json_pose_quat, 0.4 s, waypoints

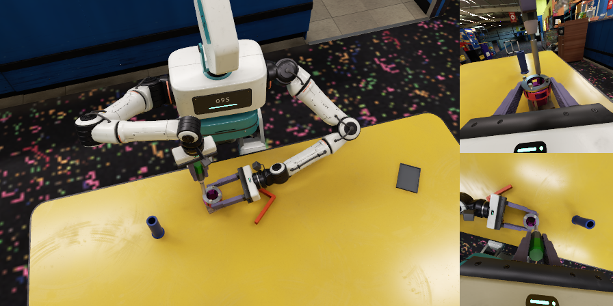R 361 -116 222, 0 0 -100, 22 -98 0, 28. L 367 -88 62, 7 -97 -22, -100 -7 0, 72. Base. Camera 1045 -69 1379, -54 5 -84, 16 99 -5
{"right": {"position": [0.361, -0.116, 0.222], "rotation": [0.002, -0.994, -0.109, 0.000], "gripper": 0.028}, "left": {"position": [0.367, -0.088, 0.062], "rotation": [0.424, 0.570, -0.535, 0.456], "gripper": 0.072}, "base": [0.000, 0.000, 0.000]}

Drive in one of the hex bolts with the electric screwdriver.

{"right": {"position": [0.361, -0.116, 0.217], "rotation": [0.001, -0.995, -0.104, -0.001], "gripper": 0.018}, "left": {"gripper": 0.065}}
